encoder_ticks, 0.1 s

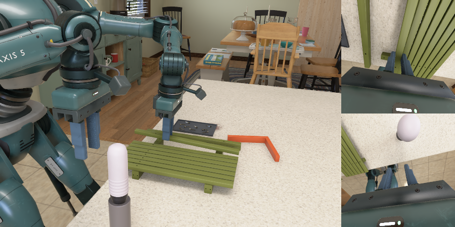R joints 75 62 -64 117 89 -104 53, 401 -274 182, 0 0 -100, 0 -100 0, 34. L joints 86 25 -99 95 88 -80 72, 445 68 64, -4 -1 -100, 2 -100 1, 17. Torso joints 337. Base. Camera 698 -715 452, -28 89 -36, 95 31 2
2896,2753,1319,3374,3058,863,2646,34,3025,2331,922,3130,3046,1138,2865,17,337,0,0,2048

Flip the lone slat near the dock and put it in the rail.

2888,2755,1315,3375,3050,872,2645,34,3004,2325,911,3120,3025,1157,2865,0,343,0,0,2048
